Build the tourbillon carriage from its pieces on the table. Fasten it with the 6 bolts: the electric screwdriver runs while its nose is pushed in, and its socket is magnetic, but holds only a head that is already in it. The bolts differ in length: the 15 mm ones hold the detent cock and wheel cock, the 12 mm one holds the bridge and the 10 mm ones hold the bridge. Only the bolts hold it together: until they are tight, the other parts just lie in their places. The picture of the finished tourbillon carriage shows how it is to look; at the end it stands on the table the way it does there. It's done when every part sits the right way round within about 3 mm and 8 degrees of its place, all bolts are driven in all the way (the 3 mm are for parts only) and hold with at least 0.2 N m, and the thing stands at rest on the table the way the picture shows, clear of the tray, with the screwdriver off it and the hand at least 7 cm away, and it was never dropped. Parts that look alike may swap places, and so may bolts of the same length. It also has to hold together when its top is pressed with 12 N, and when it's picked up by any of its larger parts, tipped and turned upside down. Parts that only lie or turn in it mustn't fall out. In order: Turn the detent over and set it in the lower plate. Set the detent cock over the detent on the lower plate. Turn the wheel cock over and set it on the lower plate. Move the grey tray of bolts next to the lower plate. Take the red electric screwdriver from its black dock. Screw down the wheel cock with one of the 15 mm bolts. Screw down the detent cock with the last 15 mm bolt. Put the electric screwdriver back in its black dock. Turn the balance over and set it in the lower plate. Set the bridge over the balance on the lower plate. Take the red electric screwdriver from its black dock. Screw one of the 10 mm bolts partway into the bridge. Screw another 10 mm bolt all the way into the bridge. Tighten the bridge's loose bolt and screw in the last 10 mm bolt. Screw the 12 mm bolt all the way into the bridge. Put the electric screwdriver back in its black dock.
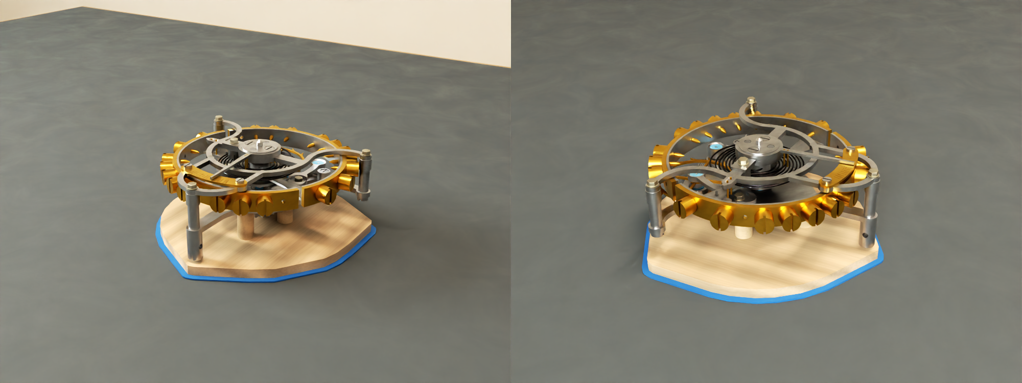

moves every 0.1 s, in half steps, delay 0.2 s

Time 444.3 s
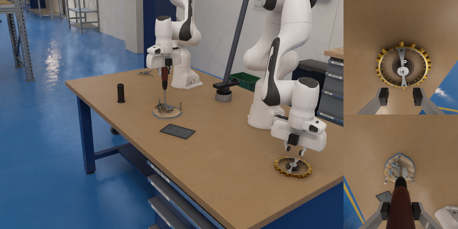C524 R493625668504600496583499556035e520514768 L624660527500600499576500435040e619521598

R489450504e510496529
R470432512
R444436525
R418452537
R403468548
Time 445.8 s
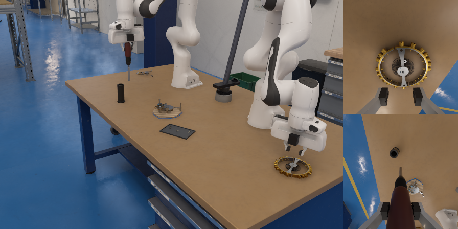C524 R437599696504600495583499556035e517513779 L624660527500600499576500435040e619521598

R467524517
R493526504
hold
hold
hold
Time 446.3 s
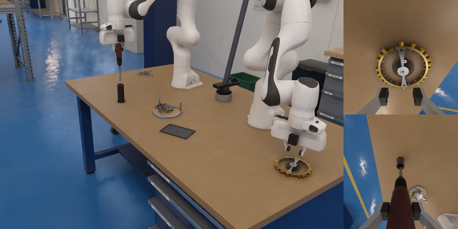C524 R428603701504600495583500556035e513513777 L624660527500600499576500435040e619521598

hold
R500500500
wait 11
R500500500
R498508498
R498518498
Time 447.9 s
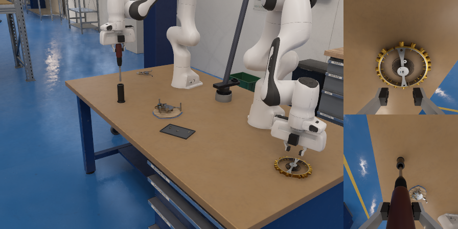C524 R428603701504600495583500556035e513513777 L624660527500600499576500435040e619521598

R498532498
R500544500
R500556500
R500562500
R500564500
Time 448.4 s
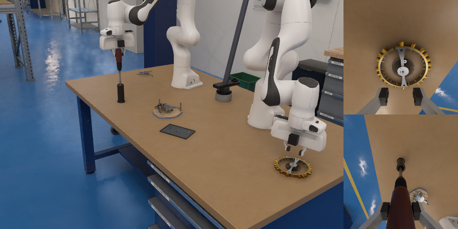C524 R428613700504600495583500556035e510514774 L624660527500600499576500435040e619521598

R500558500
R500552500
R500542500
R502532502
R500524500
